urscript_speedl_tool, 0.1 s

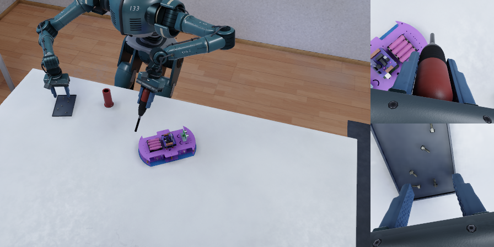R -615 1336 1398, 0 100 0, -100 0 -4, 54. L -170 1145 1148, -31 85 -43, -80 1 60, 35. Base. Camera 1378, 0 74 67, 100 0 0

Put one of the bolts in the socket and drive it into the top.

speedl(in_tool([0.007, -0.004, 0.036, 0.08, -0.03, -0.01]), a=5) # right
rq_move(222) # right
speedl(in_tool([0.000, 0.000, 0.000, 0.00, 0.00, 0.00]), a=5) # left
rq_move(255) # left
set_base([0.000, 0.000, 0.00])
